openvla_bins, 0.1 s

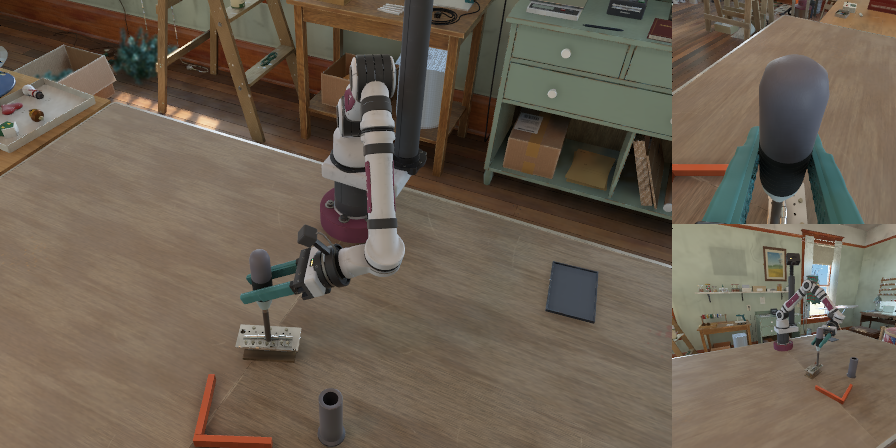R -143 109 1020, -89 26 37, 12 -65 75, 34. Camera 1718, -1 -75 -67

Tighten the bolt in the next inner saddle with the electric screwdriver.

130 129 128 128 128 128 1
